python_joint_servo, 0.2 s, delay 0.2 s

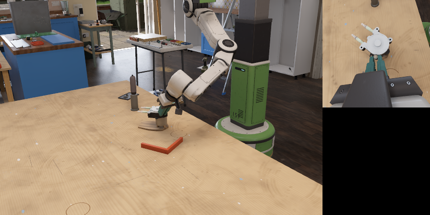R joints -87 60 93 62 -101 -87 113, 706 276 98, 5 -62 -79, -100 -7 -1, 11. Torso joints 487. Base. Camera 1366 1480 645, -45 -82 -36, -87 49 -4
arm.servo_j([-1.513, 1.049, 1.620, 1.083, -1.762, -1.518, 1.969])
arm.gripper.move(0.011)
torso.move(0.487)
base.move(0.000, 0.000, 0.000)

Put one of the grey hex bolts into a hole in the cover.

arm.servo_j([-1.512, 1.049, 1.620, 1.081, -1.762, -1.518, 1.970])
arm.gripper.move(0.026)
